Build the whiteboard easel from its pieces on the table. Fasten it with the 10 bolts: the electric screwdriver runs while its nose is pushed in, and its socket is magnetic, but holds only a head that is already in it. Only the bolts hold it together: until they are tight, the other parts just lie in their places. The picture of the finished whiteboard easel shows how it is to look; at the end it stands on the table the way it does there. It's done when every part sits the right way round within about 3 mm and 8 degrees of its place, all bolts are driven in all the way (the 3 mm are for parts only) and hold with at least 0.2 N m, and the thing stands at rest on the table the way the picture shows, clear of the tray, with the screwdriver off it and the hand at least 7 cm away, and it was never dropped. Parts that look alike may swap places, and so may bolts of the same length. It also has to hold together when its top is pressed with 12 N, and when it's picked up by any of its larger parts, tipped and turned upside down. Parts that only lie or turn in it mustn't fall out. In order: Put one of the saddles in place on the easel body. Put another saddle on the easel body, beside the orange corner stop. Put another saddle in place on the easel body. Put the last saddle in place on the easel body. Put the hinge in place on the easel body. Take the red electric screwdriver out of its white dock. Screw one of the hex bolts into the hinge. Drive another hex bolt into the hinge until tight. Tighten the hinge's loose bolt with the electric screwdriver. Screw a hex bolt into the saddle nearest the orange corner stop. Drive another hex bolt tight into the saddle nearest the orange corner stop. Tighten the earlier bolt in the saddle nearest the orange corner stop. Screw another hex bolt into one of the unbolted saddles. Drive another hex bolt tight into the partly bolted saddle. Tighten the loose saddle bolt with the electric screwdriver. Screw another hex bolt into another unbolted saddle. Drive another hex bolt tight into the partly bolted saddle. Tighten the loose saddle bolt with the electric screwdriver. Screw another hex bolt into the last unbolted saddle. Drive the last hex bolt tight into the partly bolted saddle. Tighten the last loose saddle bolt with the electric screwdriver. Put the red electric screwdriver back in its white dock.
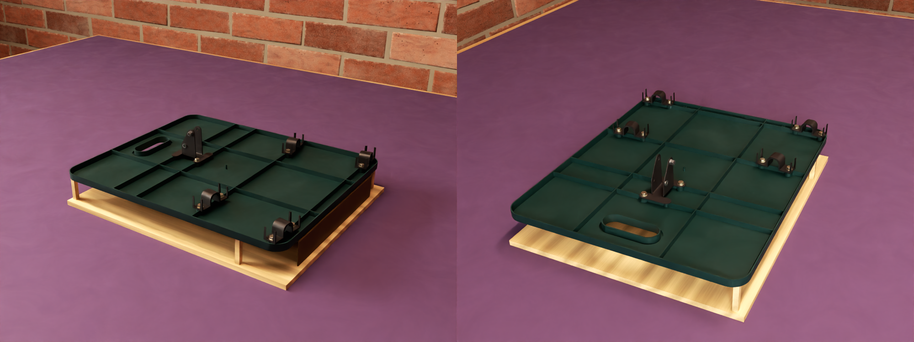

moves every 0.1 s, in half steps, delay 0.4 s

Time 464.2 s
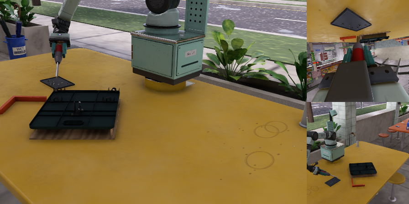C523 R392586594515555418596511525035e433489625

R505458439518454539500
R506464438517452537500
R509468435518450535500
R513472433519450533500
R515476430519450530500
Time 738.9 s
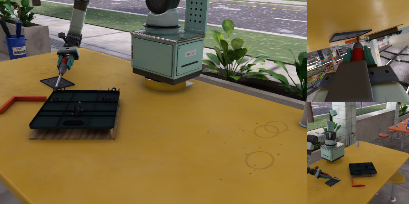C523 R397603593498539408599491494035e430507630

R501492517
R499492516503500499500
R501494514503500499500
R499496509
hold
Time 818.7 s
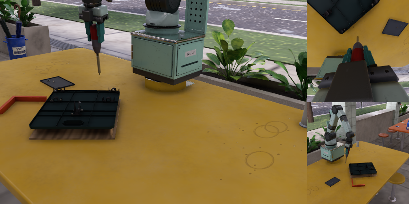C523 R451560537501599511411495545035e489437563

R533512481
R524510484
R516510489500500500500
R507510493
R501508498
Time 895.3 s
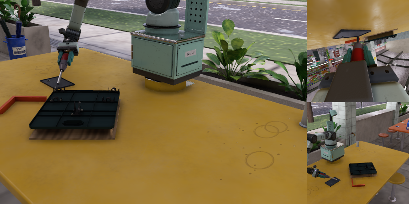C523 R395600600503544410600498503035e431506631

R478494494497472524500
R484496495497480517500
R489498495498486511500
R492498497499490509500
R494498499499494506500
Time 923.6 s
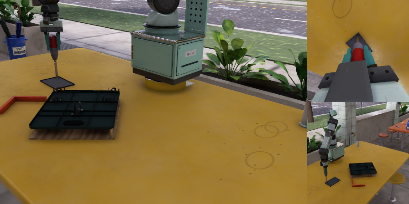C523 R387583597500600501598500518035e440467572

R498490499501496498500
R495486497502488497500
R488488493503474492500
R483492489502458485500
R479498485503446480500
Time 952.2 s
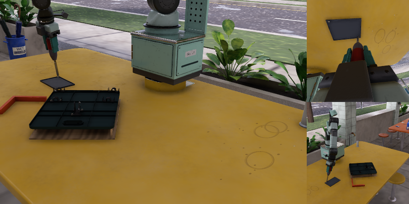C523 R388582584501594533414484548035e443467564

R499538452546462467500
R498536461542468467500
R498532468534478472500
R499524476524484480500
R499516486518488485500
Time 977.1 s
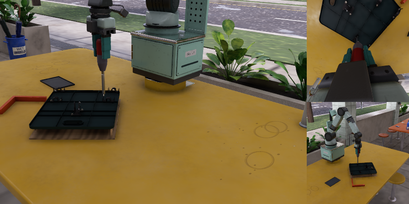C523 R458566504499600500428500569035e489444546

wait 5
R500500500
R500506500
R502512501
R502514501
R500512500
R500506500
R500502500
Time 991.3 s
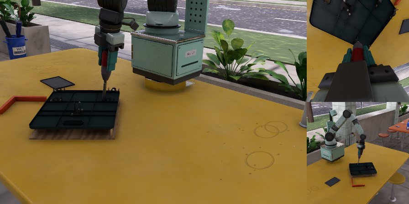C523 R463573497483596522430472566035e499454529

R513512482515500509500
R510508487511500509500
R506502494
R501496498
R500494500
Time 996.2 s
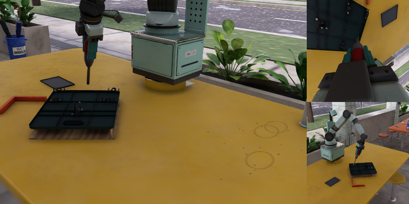C523 R442564511486593533456464583035e492452533

R427498580484536499500
R426498579483538501500
R427502577483538501500
R431506577483536501500
R435512575485534502500
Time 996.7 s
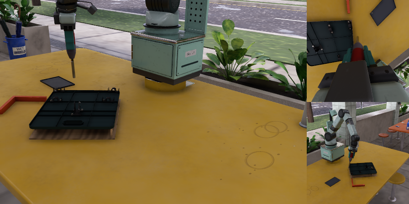C523 R421563532497598519488480597035e477449546

R440518571486530503500
R448522562489524503500
R460522546492516502500
R468522532
R480518521500504500500
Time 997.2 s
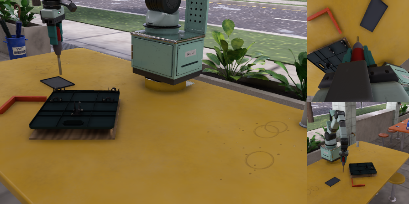C523 R403566553499600504521496598035e463451557

R487514513500502500500
R490510508
R494508506
R498506503
R499504502
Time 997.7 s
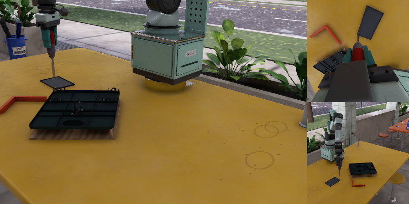C523 R395571561499600501529500596035e455456561

R498502499
R498500499
R500500500
hold
hold
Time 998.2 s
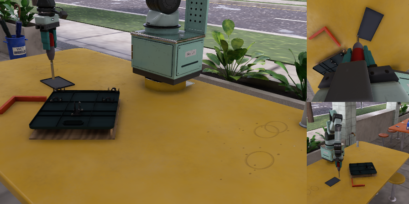C523 R394573562499600501528500596035e453457561

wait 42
R500506500
R502516501
R505526503
R506530501
R504528500
R502522501
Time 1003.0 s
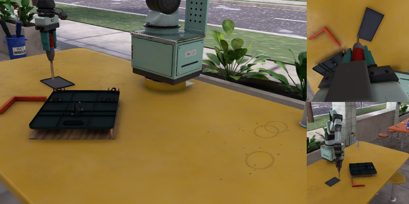C523 R394575562499600501528500596035e452458561

R501514503
R502508501
R500504500
R500502500
R500502500500508500500
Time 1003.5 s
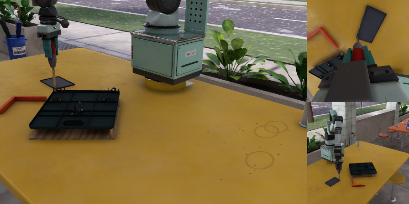C523 R395582562499600501528500596035e449461561

R502502501500522500500
R503502502500536500500
R503502502500546500500
R503502502500546500500
R503502502500538500500
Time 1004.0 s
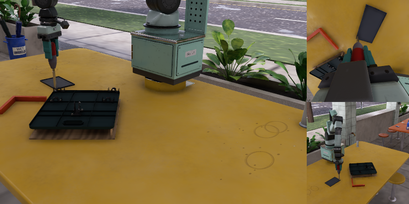C523 R395583562499600501535500594035e449461560

R503500502500526500500
R502498501
R501492506498504499500
R501486510496504500500
R500486523484512499500
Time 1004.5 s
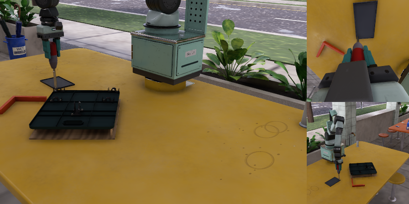C523 R396583563499600501566500575035e450462557

R499494539473522498500
R498500553463530496500
R500504561453536492500
R499512566448538489500
R501520567447538486500
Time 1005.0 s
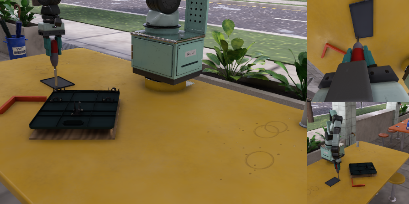C523 R396581568499599490573507567035e448460566

R502526562448536482500
R503532560447534479500
R502536553449532476500
R500538545454528476500
R500536535462520479500
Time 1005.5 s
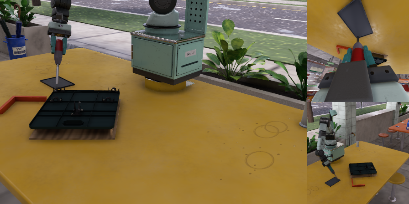C523 R396585585499585447593521531035e439467599

R501528524471514482500
R501520517478510486500
R502516513485508491500
R502512508490504494500
R500508507493504496500
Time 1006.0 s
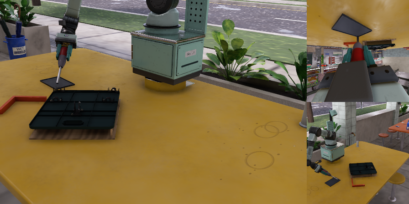C523 R397595596499558419600507504035e432489621

R500506504495502497500
R501504503495502497500
R501504503
R499502502
hold
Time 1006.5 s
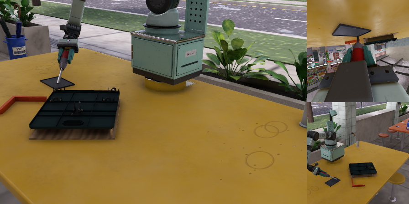C523 R397598598498551414600501499035e431497626

hold
hold
hold
hold
hold
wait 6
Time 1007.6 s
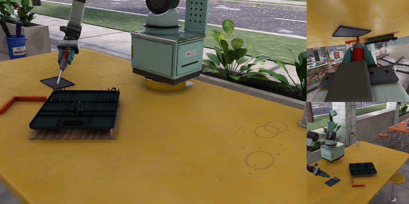C523 R397599598498550413600500498035e431498627

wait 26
R500500500
R502500497
R503500492
R501500487
R501502484
R499504486
R500504488
R500502493
R499502494
R499500494
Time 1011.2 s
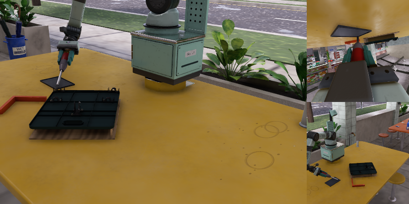C523 R397599595498550413600500498035e430498626

R500500493
R500500493
R500500496
R499500497
R499500497500498504500
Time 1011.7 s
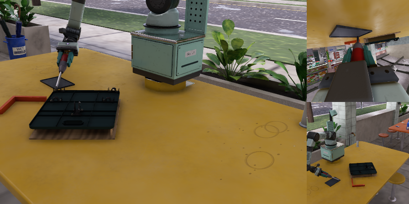C523 R397600593498549413600500498035e430498625

R499500497499490516500
R501500498501484529500
R501500498501482533500
R501500498500482531500
R501500498502482532500
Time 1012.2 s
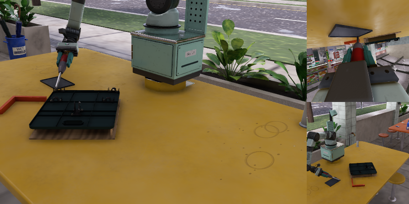C523 R397600592498549413600503500035e430499625

R501500498501482533500
R501500498501482533500
R500498500500486523500
R499498502501500498500
R499500502500512477500
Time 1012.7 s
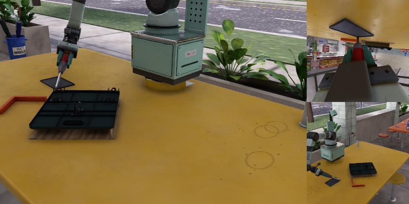C523 R397600592497549413593533516035e431498628

R500500500500518469500
R500500500498518468500
R500500500499518467500
R500500500499518467500
R500498500501518468500
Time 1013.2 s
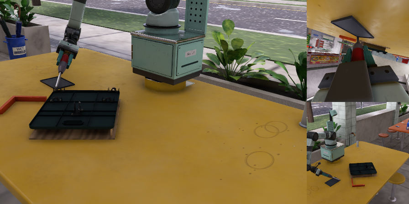C523 R397600592498549413592534517035e431498628

R498498499500518469500
R499500502500518469500
R499500502499518467500
R500500500499518467500
R500500500500518469500
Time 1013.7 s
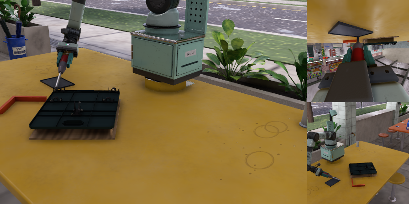C523 R397600592498549413600505500035e430498625

R500500500500518469500
R500500500499518467500
R500500500499518467500
R500500500500514474500
R499504502497502498500
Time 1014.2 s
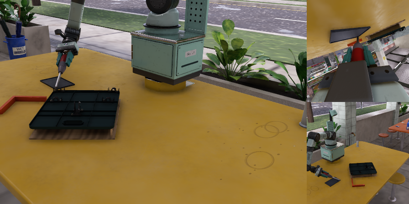C523 R397600592498549413595475484035e429499622

R501508503493490519500
R501508503490486527500
R500508504492488528500
R500508504492488528500
R501508503492488528500
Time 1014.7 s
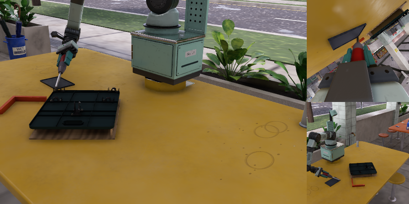C523 R397601592499547412588459477035e428502623

R501504503495488527500
R499500502500490523500
R501498503501494514500
R500496507
R500494512
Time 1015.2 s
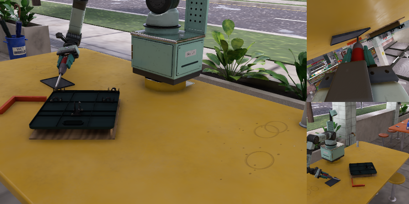C523 R397603593498540408598482491035e429507628

R499492513
R499490516503500499500
R500490519504500500500
R501490517504500500500
R502494515503500499500
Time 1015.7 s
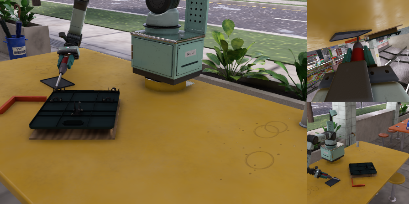C523 R397603595498540408599491494035e430507629

R500496512
R499498509
hold
hold
R500498500
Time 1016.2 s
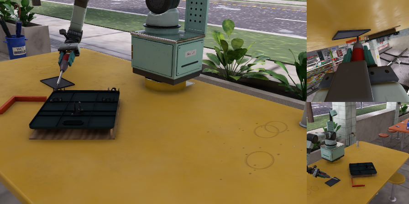C523 R397601599498543410599491494035e431504630

hold
Re514498523
hold
hold
hold
hold
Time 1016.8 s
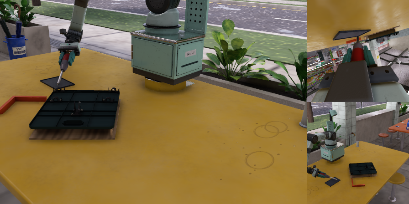C523 R397601600498543410599491494035e432504632

hold
hold
hold
hold
hold
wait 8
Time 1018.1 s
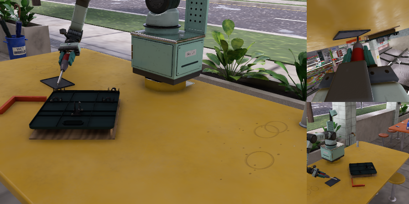C523 R397601600498543410599491494035e433504633

hold
hold
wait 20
R501492503
R502482504
R508470498501498503500
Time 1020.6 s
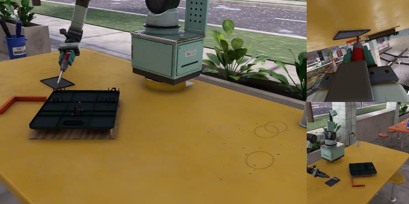C523 R397601600498543410599491494035e433504633

R516458486504494505500
R520442472509486512500
R521428462513476520500
R521426454518468525500
R519432451520464529500
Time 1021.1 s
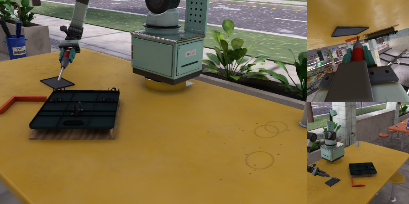C523 R399595599499544410600493495035e434497632

R520438444521460531500
R521448443519458530500
R523454439516456531500
R526460439516456531500
R531466435514456530500
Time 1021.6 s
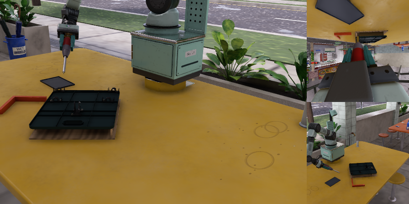C523 R405577587511561421596515525035e439473617

R536468430515456528500
R538472432514456527500
R539474430514452527500
R540478431514452527500
R542480432512454526500
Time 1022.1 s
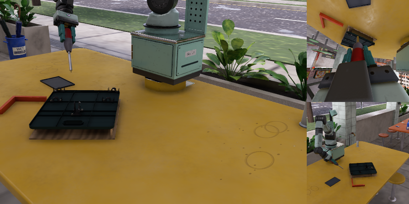C523 R413567569520577439570532564035e449456601

R546482430511452523500
R550484427511450523500
R550486430511452523500
R550488430511452523500
R553490429511450523500
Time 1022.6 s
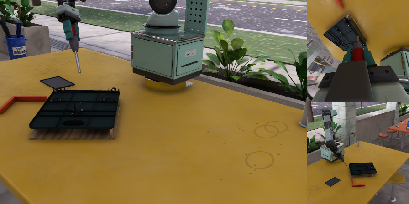C523 R424562550522589460526535590035e461446586

R556492431511450521500
R557494434512450519500
R563496433512450519500
R564500434512450519500
R567502433510450518500
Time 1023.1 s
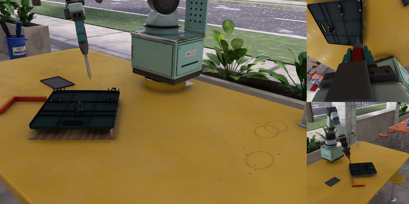C523 R438559532516597479475524594035e472441574

R565506437509456515500
R563508440509462512500
R554510451506474509500
R542512462504484505500
R528512473501492503500
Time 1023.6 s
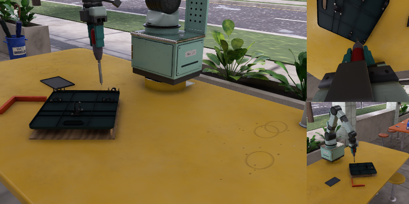C523 R455560514504600495433507574035e482440562

R516510482
R509510489
R503510495
R501508498
R500506500
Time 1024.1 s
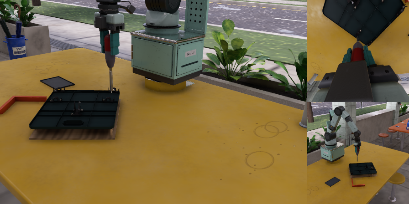C523 R465563504500600499423501564035e485442554

R500504500502500501500
R500502500
R500500500
hold
hold
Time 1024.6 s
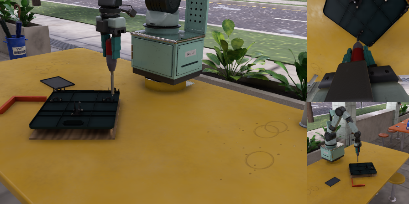C523 R466566504499600499423500564035e484443552

hold
hold
hold
hold
hold
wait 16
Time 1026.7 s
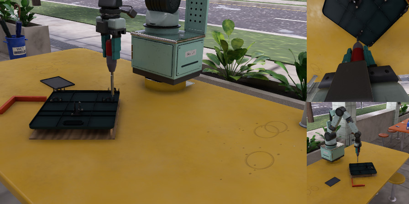C523 R466566504499600499423500564035e484443551

hold
hold
hold
hold
hold
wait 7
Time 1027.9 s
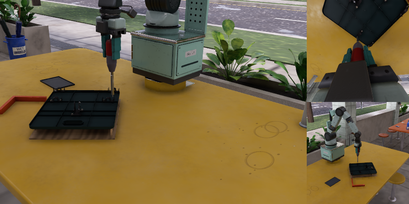C523 R466566504499600499423500564035e484443551

hold
hold
hold
hold
hold
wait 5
